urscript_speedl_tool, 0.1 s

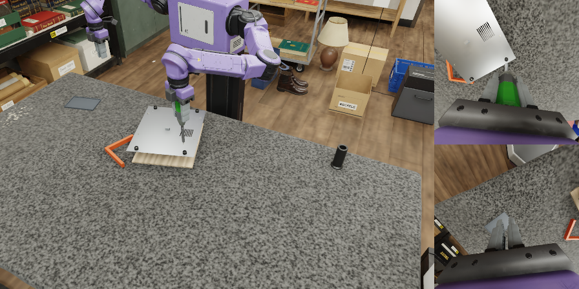R -520 687 1432, 0 100 0, 80 0 -60, 12. L -113 667 934, 1 100 1, 68 0 -73, 33. Base. Camera 919, 1 65 76, 100 -1 0

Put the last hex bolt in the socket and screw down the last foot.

speedl(in_tool([0.000, 0.000, 0.000, 0.00, 0.00, 0.00]), a=5) # right
rq_move(223) # right
speedl(in_tool([-0.004, -0.001, 0.018, 0.00, 0.00, 0.00]), a=5) # left
rq_move(192) # left
set_base([0.000, 0.000, 0.00])
